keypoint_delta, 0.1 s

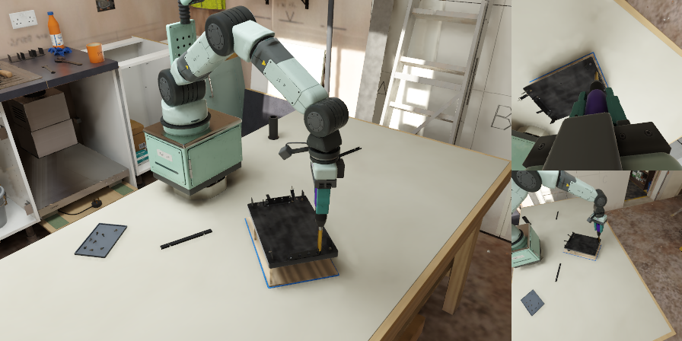R 137 607 891, -1 100 0, -1 0 -100, 34. Camera 838, -2 50 87, 100 3 0

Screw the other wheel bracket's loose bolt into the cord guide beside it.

R500500501501500489501500509
